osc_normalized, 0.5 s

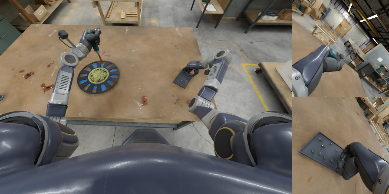R 569 -315 769, 0 0 -100, 59 81 0, 4, tips 17 33 106, 18 61 108, 6 44 74, -10 40 66, -21 39 59. L 647 233 1023, 49 -86 -9, -87 -49 -8, 0, tips 35 -65 102, 20 -41 66, 6 -39 66, -9 -33 62, -22 -32 59. Base. Head 0 64. Camera 97 1 1351, 44 0 -90, 0 -100 0

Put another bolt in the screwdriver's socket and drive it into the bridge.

[-0.015, 0.009, -0.079, 0.000, 0.000, 0.000, 0.91, 0.000, 0.000, 0.000, 0.000, 0.000, 0.000, 0.000, 0.000, 0.000, 0.000, 0.000, 0.000, 0.000, 0.000, 0.000, 0.000, 0.000, 0.000, 0.000, 0.000, 0.000, 1.00, -0.003, 0.001, -0.007, 0.000, 0.000, 0.000, 0.000, 0.000, 0.000, 0.000, 0.000, 0.000, 0.000, 0.000, 0.000, 0.000, 0.000, 0.000, 0.000, 0.000]
